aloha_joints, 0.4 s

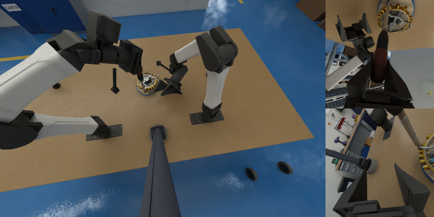R joints 26 22 118 78 27 87, 209 -37 112, -65 68 -35, 72 38 -59, 75. L joints 51 -20 106 45 91 1, 269 49 236, 49 -57 -66, 76 65 0, 34. Camera -103 -9 621, 38 -6 -92, -15 -99 0
[0.884, -0.342, 1.847, 0.785, 1.588, 0.019, 0.46, 0.453, 0.389, 2.065, 1.366, 0.473, 1.511, 0.99]

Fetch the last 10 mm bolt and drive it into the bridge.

[0.884, -0.349, 1.840, 0.737, 1.590, 0.019, 0.32, 0.453, 0.389, 2.065, 1.366, 0.473, 1.511, 0.99]
